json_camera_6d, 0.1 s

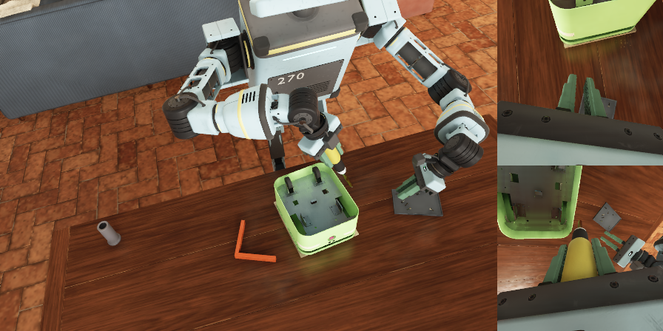R 229 -23 1000, 50 53 69, 63 -77 14, 36. L 457 80 1105, -49 58 65, 11 -70 70, 14. Base. Camera 1862, -13 -63 -77
{"right": {"position": [0.229, -0.023, 1.000], "rotation": [-0.599, -0.362, 0.714, 0.628, -0.766, 0.138], "gripper": 0.036}, "left": {"position": [0.457, 0.080, 1.105], "rotation": [-0.863, -0.416, -0.288, 0.105, -0.704, 0.703], "gripper": 0.014}, "base": [0.000, 0.000, 0.000]}

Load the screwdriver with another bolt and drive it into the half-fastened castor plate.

{"right": {"position": [0.188, -0.049, 1.014], "rotation": [-0.647, -0.427, 0.632, 0.684, -0.692, 0.232], "gripper": 0.026}, "left": {"position": [0.491, 0.084, 1.115], "rotation": [-0.901, -0.433, -0.024, 0.296, -0.654, 0.696], "gripper": 0.014}, "base": [0.000, 0.000, 0.000]}
